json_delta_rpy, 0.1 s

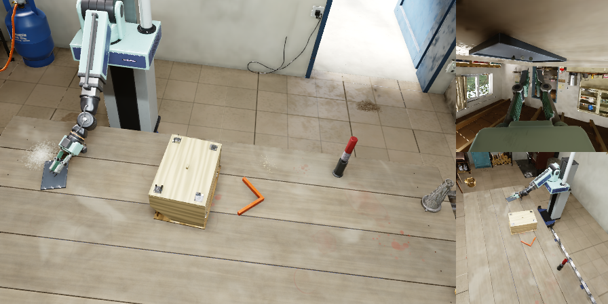R 645 -57 44, 79 -39 -47, 40 91 -7, 12. Base. Camera 1567 637 1339, -66 -1 -75, -10 99 8

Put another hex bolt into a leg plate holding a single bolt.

{"arm": {"position": {"x": -0.2, "y": 0.2, "z": -2.5}}}
